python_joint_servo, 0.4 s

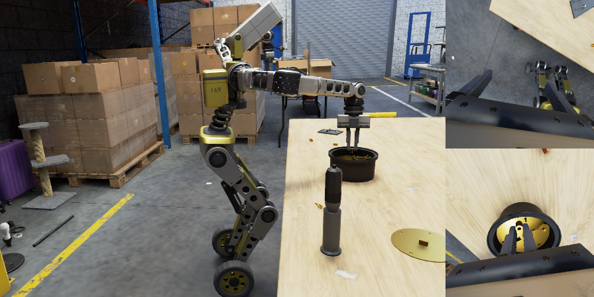R joints 93 73 -103 95 -96 85 133, 418 -441 92, -4 -13 -99, 94 -35 1, 14. L joints 29 121 -5 123 127 -96 25, 261 372 323, 0 0 -100, -1 -100 0, 110. Torso joints 355. Base. Camera -110 -1609 467, 4 96 -28, 100 -5 -6
right.servo_j([1.626, 1.267, -1.804, 1.652, -1.678, 1.486, 2.327])
right.gripper.move(0.014)
left.servo_j([0.501, 2.105, -0.094, 2.141, 2.214, -1.670, 0.432])
left.gripper.move(0.110)
torso.move(0.355)
base.move(0.000, 0.000, 0.000)

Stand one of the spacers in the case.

right.servo_j([1.607, 1.247, -1.809, 1.639, -1.676, 1.468, 2.326])
right.gripper.move(0.010)
left.servo_j([0.500, 2.105, -0.093, 2.141, 2.214, -1.670, 0.432])
